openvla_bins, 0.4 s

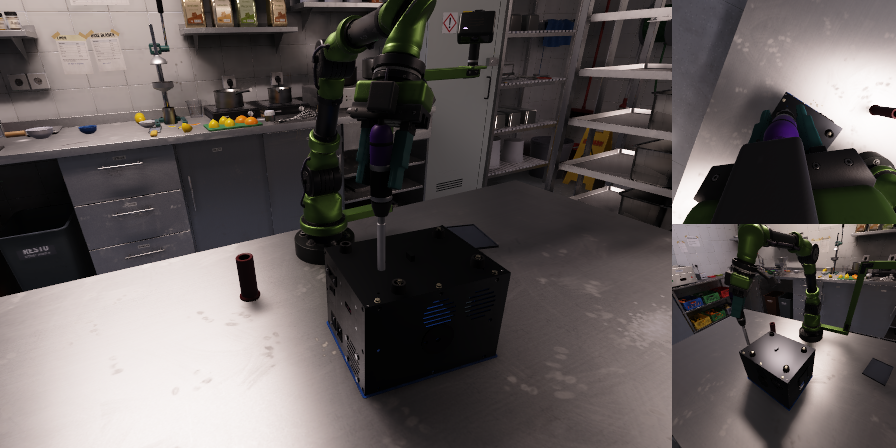R 59 -62 510, -16 98 7, -88 -18 45, 35. Camera 524, -3 -91 -42

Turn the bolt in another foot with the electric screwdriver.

129 128 131 125 78 106 0
